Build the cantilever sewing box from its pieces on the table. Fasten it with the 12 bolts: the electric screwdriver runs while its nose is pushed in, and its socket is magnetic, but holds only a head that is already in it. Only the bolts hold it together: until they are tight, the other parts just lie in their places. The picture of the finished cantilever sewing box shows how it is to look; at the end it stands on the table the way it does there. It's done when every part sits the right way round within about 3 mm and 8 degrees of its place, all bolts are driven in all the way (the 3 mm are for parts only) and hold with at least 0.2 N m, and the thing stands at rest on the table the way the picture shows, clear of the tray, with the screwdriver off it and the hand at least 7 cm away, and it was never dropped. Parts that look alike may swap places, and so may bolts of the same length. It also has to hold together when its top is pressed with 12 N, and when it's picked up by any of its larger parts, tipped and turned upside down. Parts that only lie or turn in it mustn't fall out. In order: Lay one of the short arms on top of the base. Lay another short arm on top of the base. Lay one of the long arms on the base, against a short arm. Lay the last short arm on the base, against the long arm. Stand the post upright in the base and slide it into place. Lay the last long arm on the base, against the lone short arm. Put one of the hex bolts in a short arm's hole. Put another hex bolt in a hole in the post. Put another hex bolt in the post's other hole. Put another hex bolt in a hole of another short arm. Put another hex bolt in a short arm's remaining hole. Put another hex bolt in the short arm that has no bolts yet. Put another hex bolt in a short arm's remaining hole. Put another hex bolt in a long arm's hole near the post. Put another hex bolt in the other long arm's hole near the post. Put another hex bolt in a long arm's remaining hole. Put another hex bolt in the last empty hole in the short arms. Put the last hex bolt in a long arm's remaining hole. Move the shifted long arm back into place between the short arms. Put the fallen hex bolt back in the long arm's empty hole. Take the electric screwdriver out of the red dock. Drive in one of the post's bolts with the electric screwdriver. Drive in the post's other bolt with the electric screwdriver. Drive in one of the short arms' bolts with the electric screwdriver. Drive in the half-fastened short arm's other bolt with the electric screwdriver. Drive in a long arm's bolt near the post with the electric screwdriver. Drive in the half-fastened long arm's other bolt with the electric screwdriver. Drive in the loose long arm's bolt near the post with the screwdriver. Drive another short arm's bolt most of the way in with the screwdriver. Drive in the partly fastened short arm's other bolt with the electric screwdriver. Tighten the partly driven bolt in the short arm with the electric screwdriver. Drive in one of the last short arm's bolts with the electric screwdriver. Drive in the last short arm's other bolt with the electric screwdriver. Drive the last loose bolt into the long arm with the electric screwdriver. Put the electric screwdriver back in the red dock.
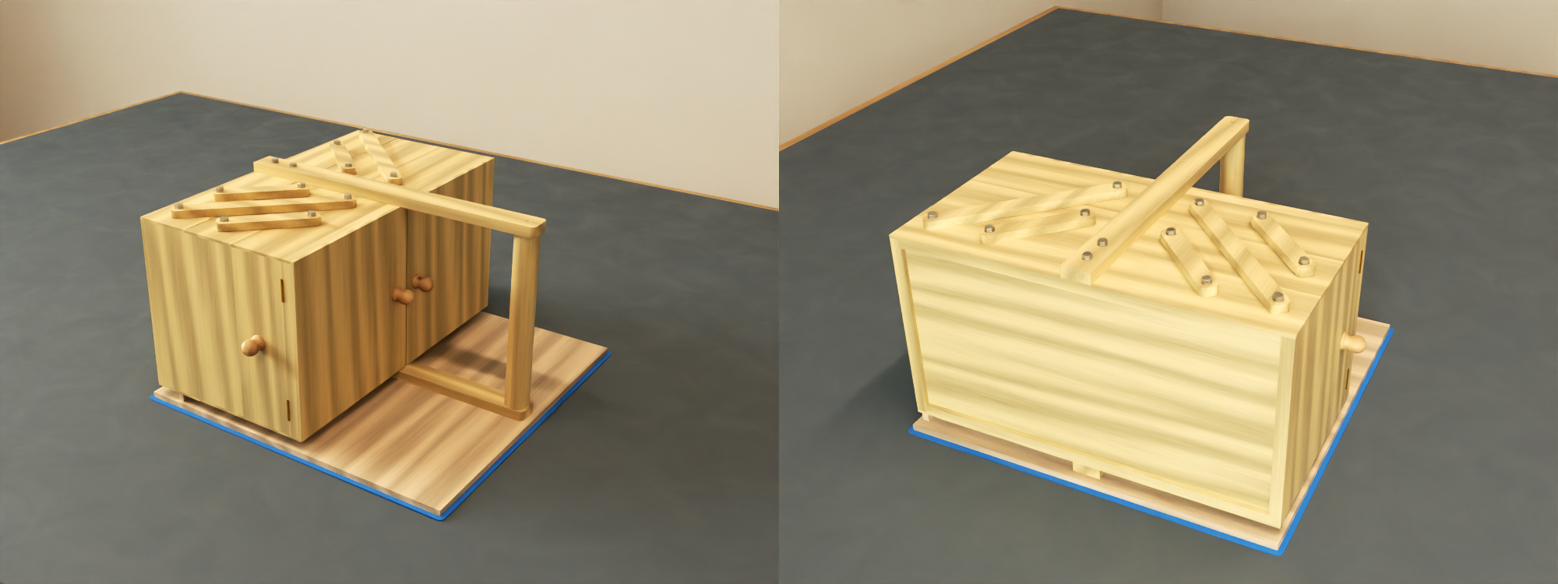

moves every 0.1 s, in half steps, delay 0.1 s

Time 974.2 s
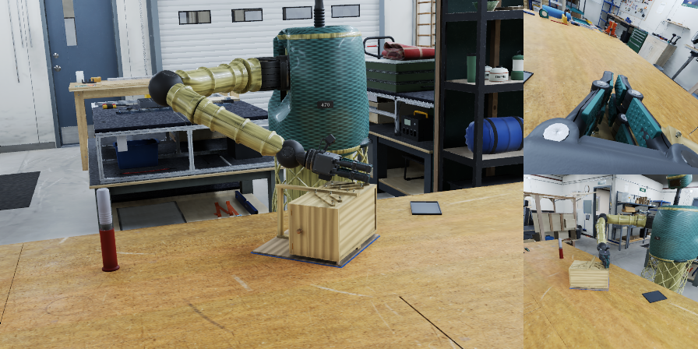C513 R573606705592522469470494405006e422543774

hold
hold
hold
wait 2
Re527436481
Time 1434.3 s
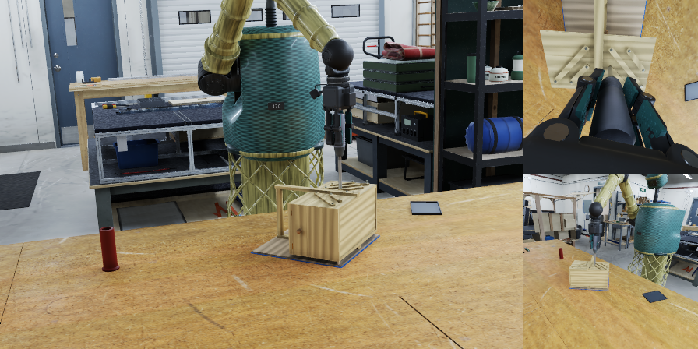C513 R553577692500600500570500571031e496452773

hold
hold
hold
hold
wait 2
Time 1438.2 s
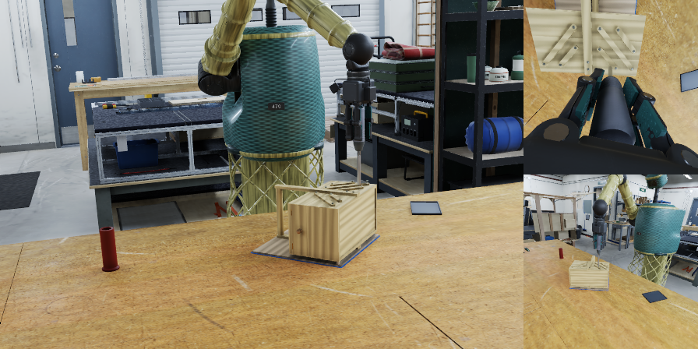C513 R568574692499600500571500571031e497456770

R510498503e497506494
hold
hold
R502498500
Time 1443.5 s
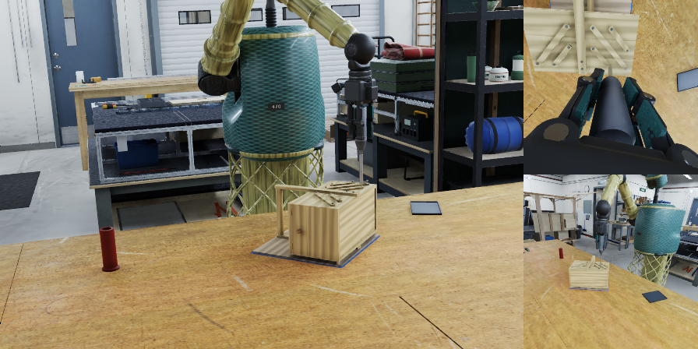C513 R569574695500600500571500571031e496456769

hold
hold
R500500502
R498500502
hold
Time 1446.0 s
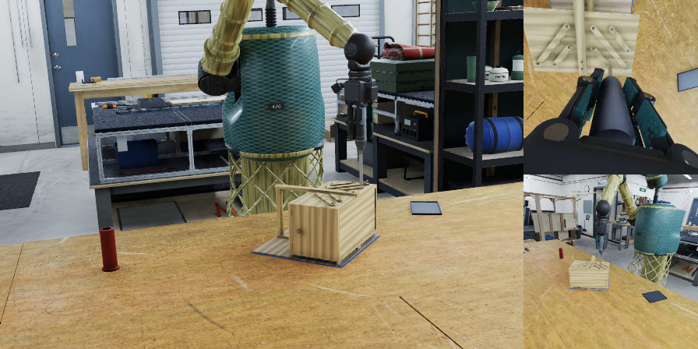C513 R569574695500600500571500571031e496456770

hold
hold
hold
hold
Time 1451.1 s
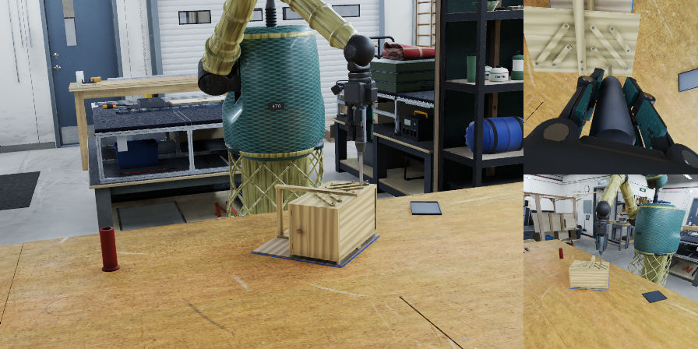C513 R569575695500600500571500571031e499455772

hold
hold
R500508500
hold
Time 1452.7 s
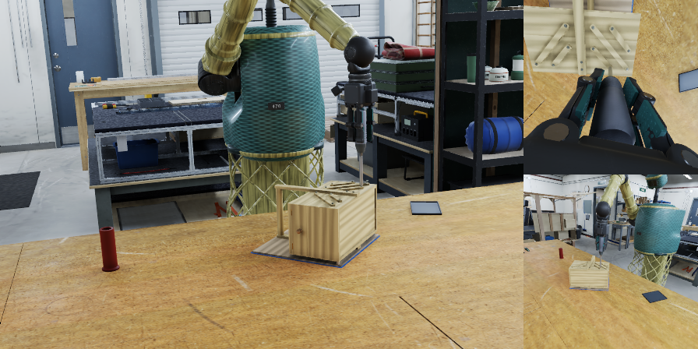C513 R569576695500600500571500571031e499455771

hold
hold
hold
hold
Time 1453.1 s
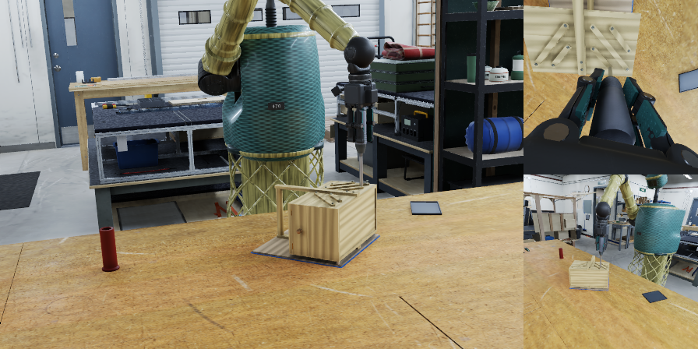C513 R569576695500600500571500571031e499456771

R500508502
hold
hold
R500510500
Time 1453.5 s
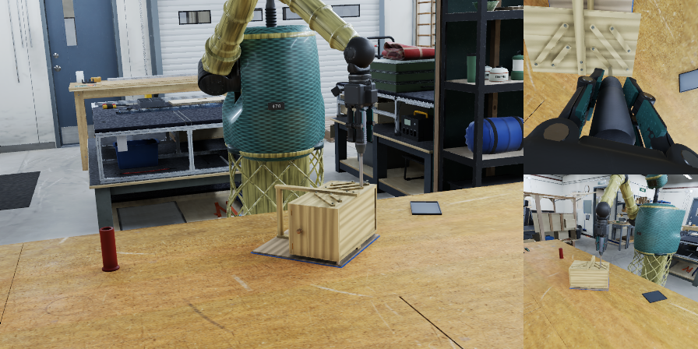C513 R569576695500600500571500571031e500455771

hold
hold
hold
hold
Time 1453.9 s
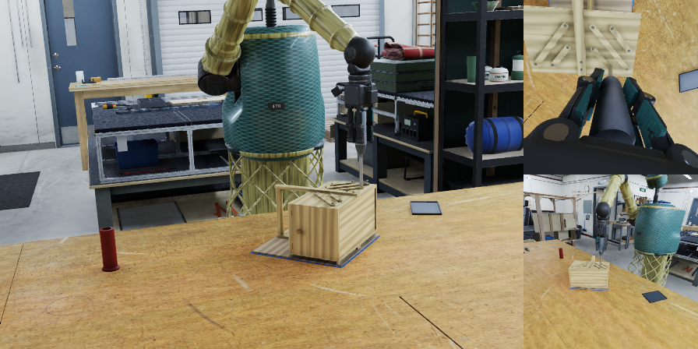C513 R569576695500600500571500571031e500456771

hold
hold
R500510502
hold
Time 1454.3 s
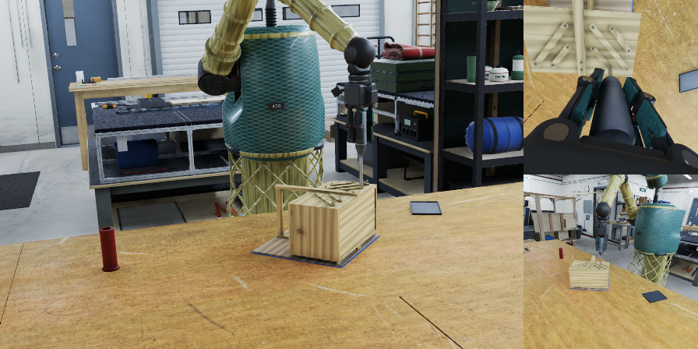C513 R569576695500600500571500571031e500456771

hold
hold
hold
hold
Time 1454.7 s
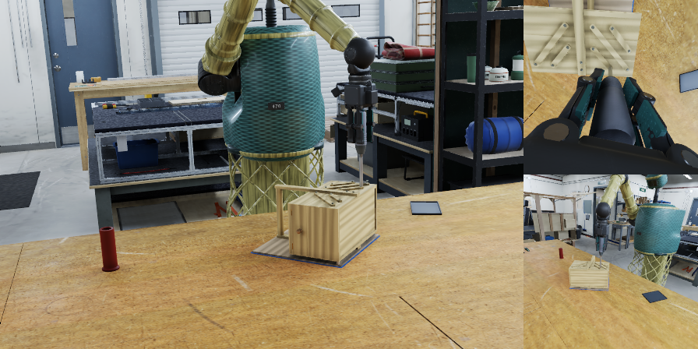C513 R569577695500600500570500571031e500456771

hold
hold
hold
hold
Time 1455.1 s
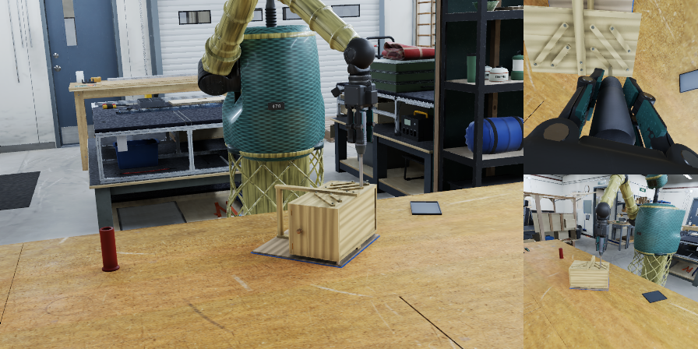C513 R569577695500600500571500571031e500456771

hold
hold
hold
hold
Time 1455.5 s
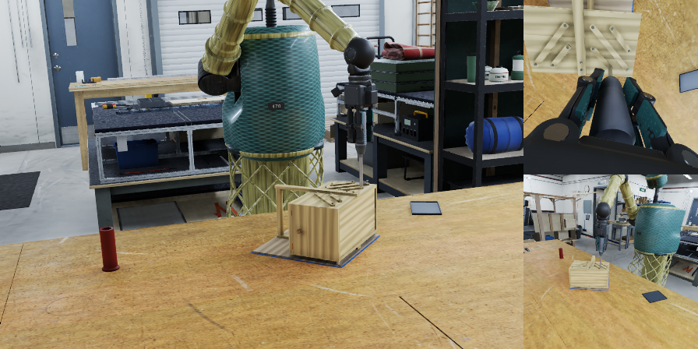C513 R569577695500600500571500571031e500456771

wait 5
R500504500
R500500500e487506490
R500494502e479504487
R498486502e477498491
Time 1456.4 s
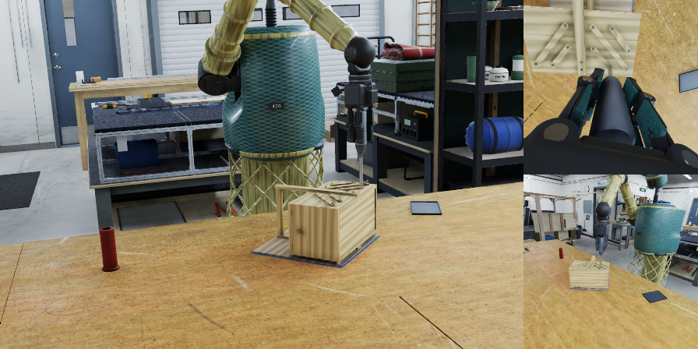C513 R569576695500600500571500571031e499456771

R503482506
R514482514
R525488523
R532496530e509498505
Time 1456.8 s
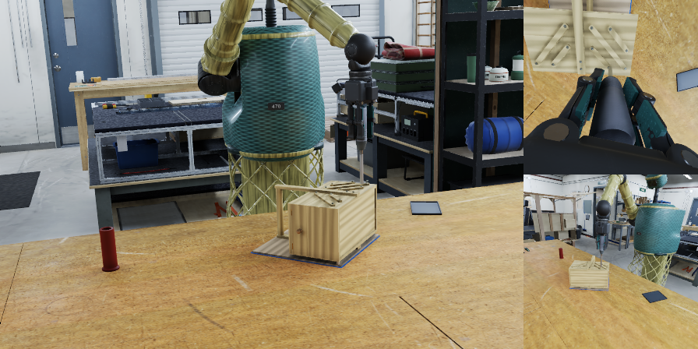C513 R570574697500600500571500571031e497455770

R528500530e498502498
R519500523e493504493
R511498511
hold
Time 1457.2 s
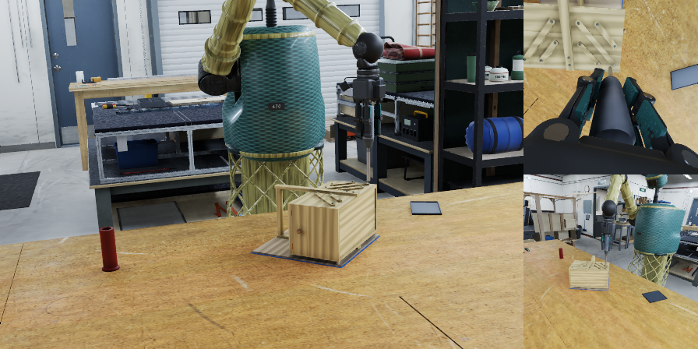C513 R576573702499600500571500571031e497455771

hold
R500498502
hold
hold
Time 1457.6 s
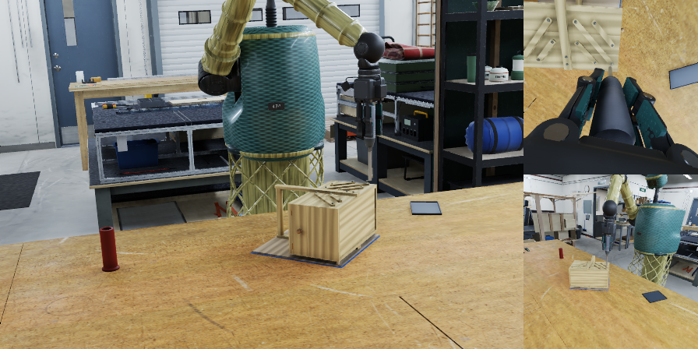C513 R576574703500600500571500571031e497455771

hold
hold
hold
hold
hold
hold
hold
hold
hold
R500498500
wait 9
R500498502
R497496504
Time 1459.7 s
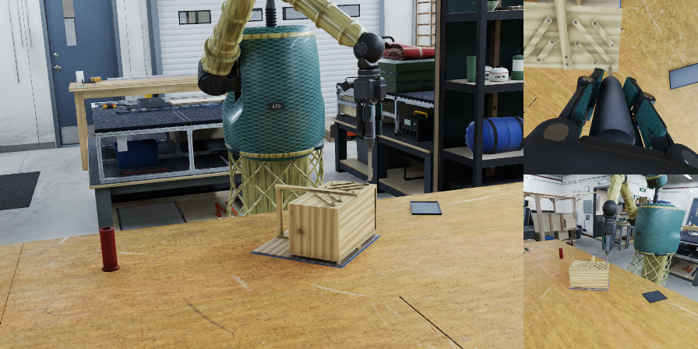C513 R576574703500600500571500571031e497455771

R495494507
R492494511
R492496511
R495498507
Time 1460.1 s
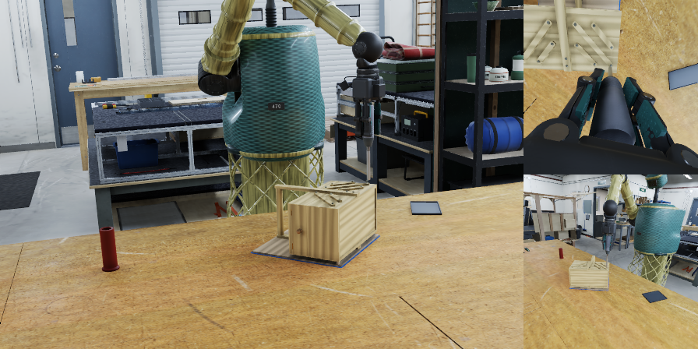C513 R575573704500600500571500571031e497454771

hold
hold
R500498500
hold
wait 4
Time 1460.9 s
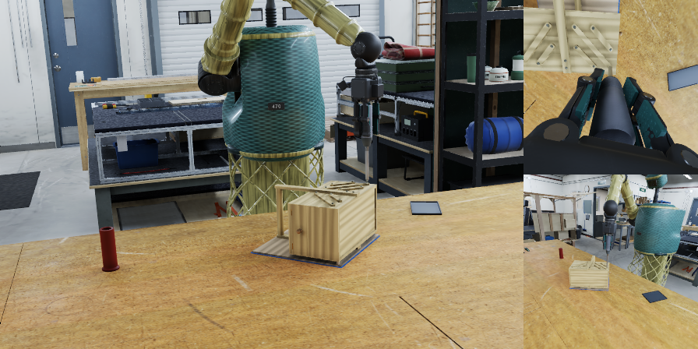C513 R575573705500600500571500571031e496453772

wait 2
R500500502
R498502502
hold
R500500500
R502500500
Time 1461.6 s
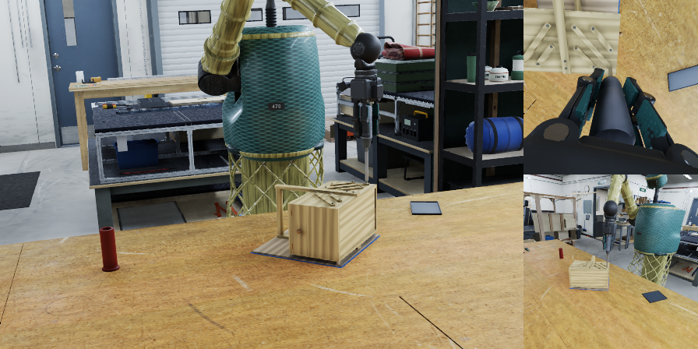C513 R574574705500600500571500571031e496453772

R502500500
R500500500
R498500500
R500500500
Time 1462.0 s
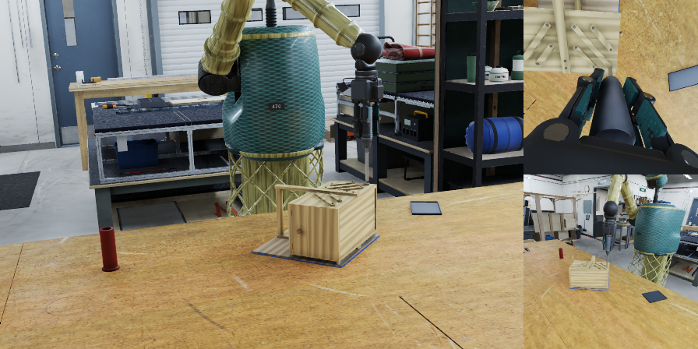C513 R575574705500600500571500571031e497454772

hold
R500500498
hold
hold
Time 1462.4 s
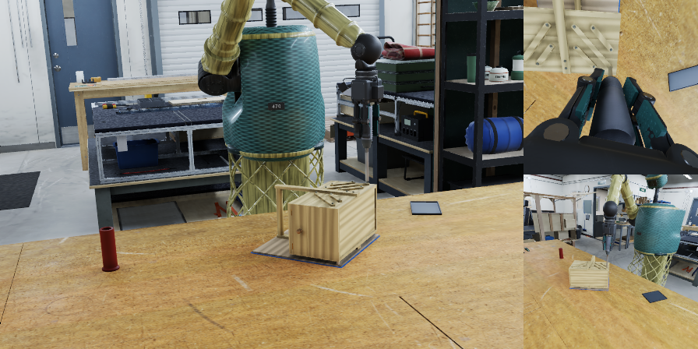C513 R575574705500600500571500571031e496454771

R500500502
R498500502
hold
R498500498
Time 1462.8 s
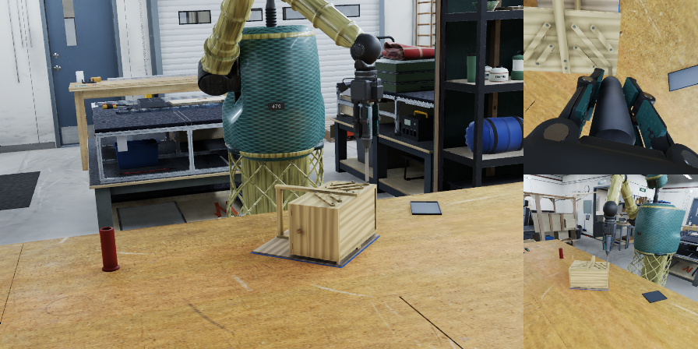C513 R574574705500600500571500571031e496454771

hold
R501500496
R502500498
R504500501
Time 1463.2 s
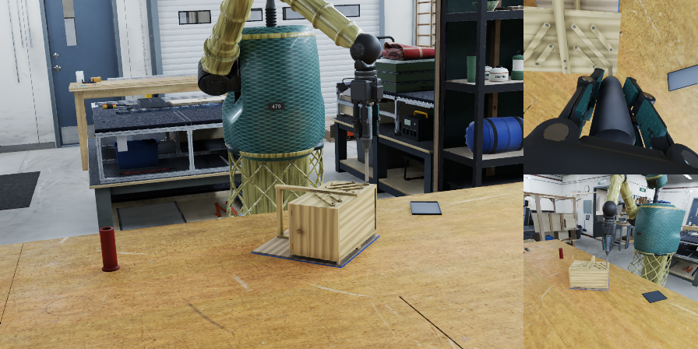C513 R574574704500600501571499571031e496454771

hold
R502500502
hold
R499500504
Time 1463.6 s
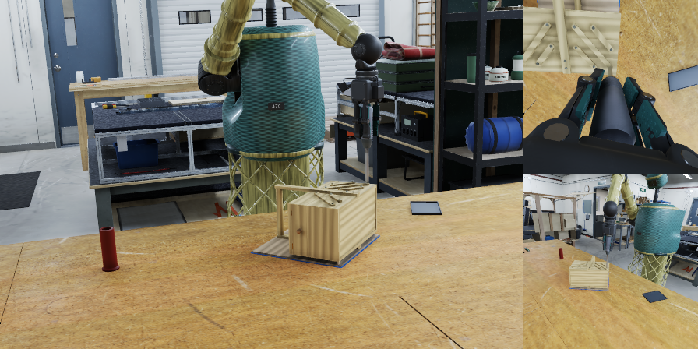C513 R575574705499600500571500571031e497454771

R498500502
hold
hold
R500502498
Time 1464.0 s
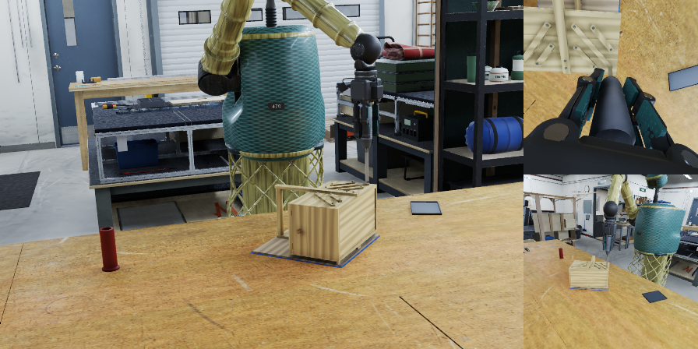C513 R575574705500600500571500571031e496454771

hold
R500500500
hold
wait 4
Re522494515
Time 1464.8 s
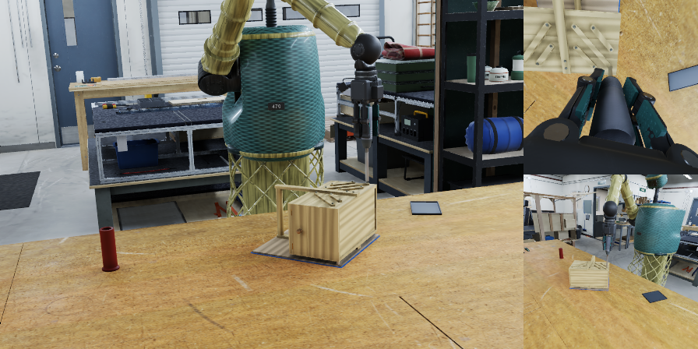C513 R575574705500600500571500571031e496454771

hold
hold
hold
hold
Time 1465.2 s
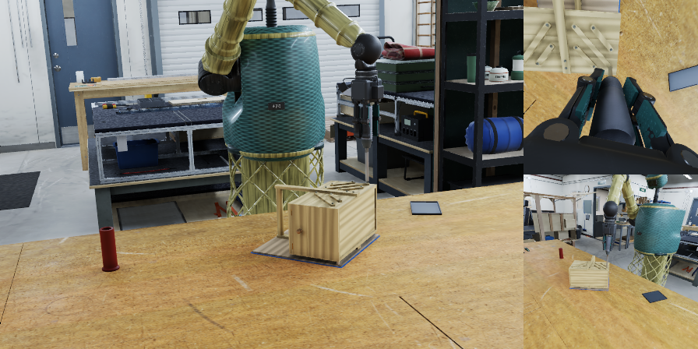C513 R575574705500600500571500571031e499453773

R500504500
hold
R500506500
R500506500
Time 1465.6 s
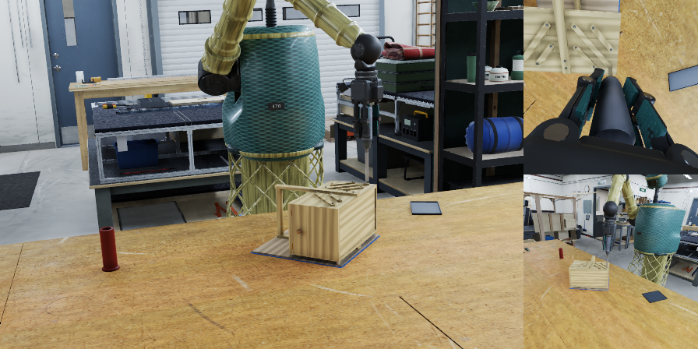C513 R575575705500600500571500571031e499453773

R500506500
R500506500
R500508500
hold
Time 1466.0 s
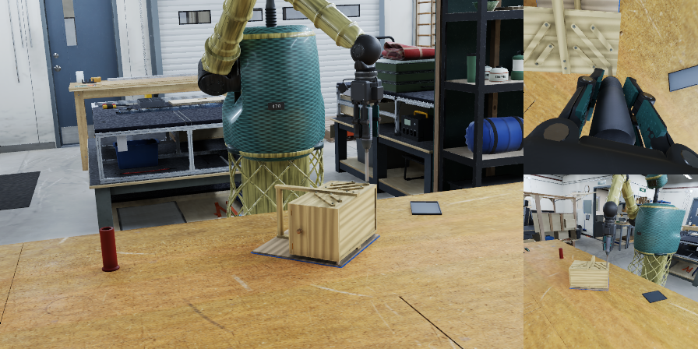C513 R575575705500600500571500571031e499453773

hold
R500506500
R500508500
hold
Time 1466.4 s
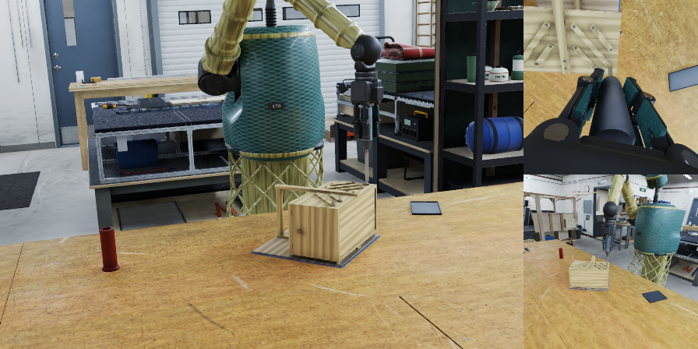C513 R575575705500600500571500571031e499454773

hold
R500508500
hold
hold
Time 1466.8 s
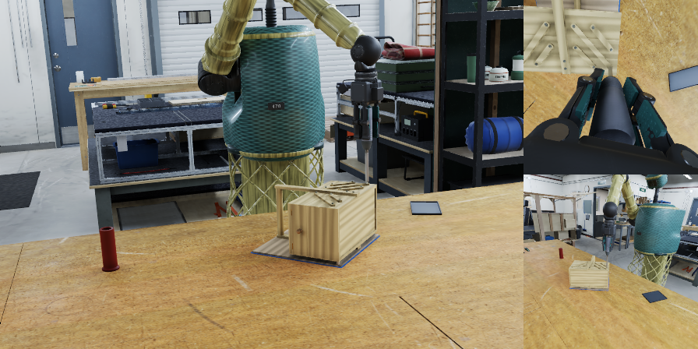C513 R575576705500600500571500571031e499454773

hold
R500508500
hold
hold
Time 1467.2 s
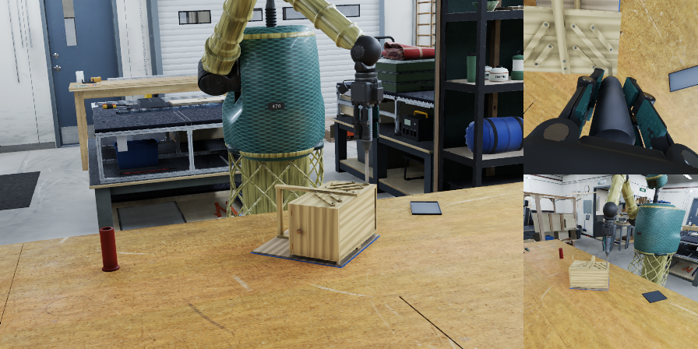C513 R575576705500600500571500571031e499454773

R500508500
hold
hold
R500508500
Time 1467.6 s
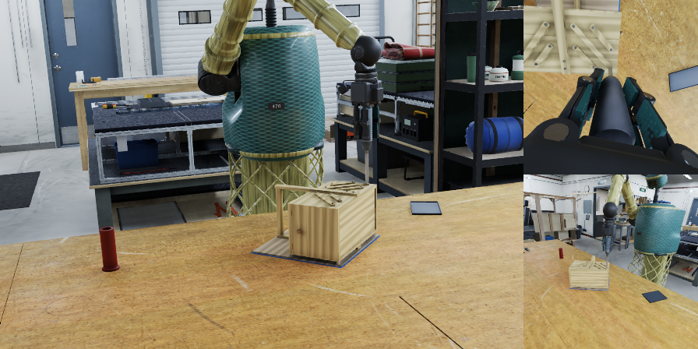C513 R575576705500600500571500571031e499454773

hold
R500510500
hold
hold
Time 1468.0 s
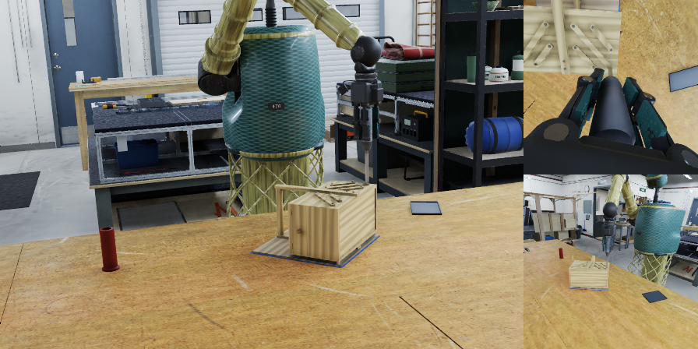C513 R575576705500600500571500571031e499454772

hold
hold
hold
hold
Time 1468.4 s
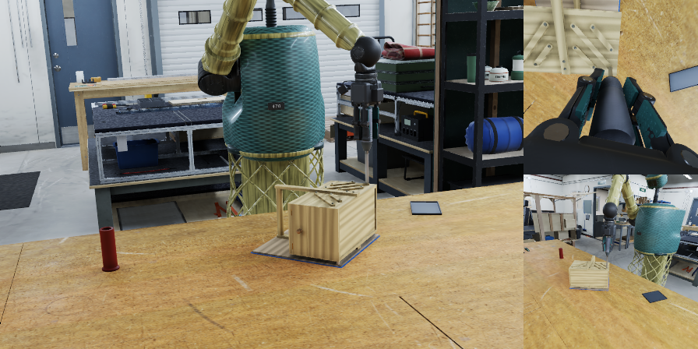C513 R575576705500600500571500571031e499454772

hold
R500510500
hold
hold
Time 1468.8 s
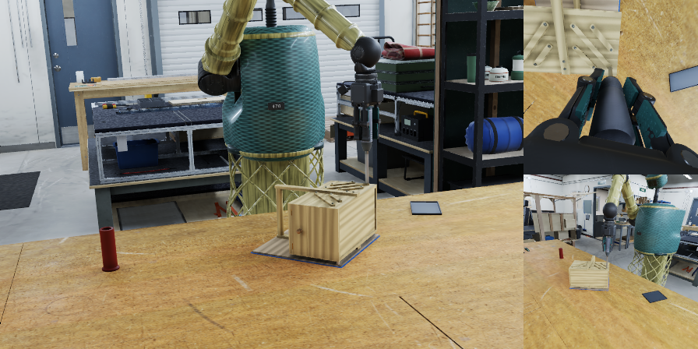C513 R575577705500600500571500571031e499454772

hold
hold
hold
hold
